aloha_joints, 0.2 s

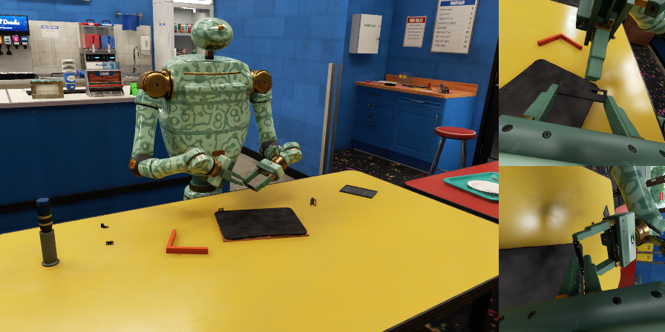R joints 14 17 -21 110 100 -94 -120, 381 -24 144, 0 87 -50, 0 50 87, 8. L joints 12 9 -16 106 98 -100 146, 390 18 126, 1 -87 -49, -100 -1 -1, 73. Torso joints 350. Base. Camera 1624 -768 661, -81 51 -30, 52 85 3
[0.212, 0.164, -0.281, 1.845, 1.702, -1.745, 2.552, 0.67, 0.241, 0.293, -0.369, 1.923, 1.740, -1.646, -2.100, 0.07, 0.350, 0.000, 0.000, 0.000]

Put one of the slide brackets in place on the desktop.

[0.211, 0.164, -0.281, 1.843, 1.702, -1.745, 2.550, 0.57, 0.236, 0.258, -0.372, 1.905, 1.711, -1.650, -2.111, 0.08, 0.351, 0.000, 0.000, 0.000]
